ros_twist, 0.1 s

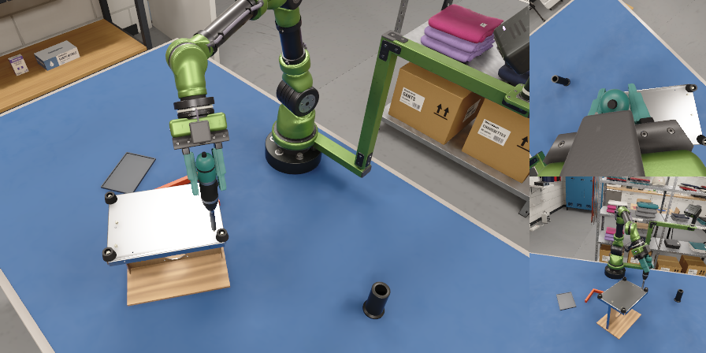R 439 181 338, 31 54 -78, 87 -50 0, 37. Camera 737 625 913, -49 -49 -72, -72 70 1

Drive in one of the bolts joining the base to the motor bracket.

twist: {linear: {x: 0.000, y: -0.001, z: -0.014}, angular: {x: 0.00, y: 0.00, z: 0.00}}
gripper: {position: 0.000}
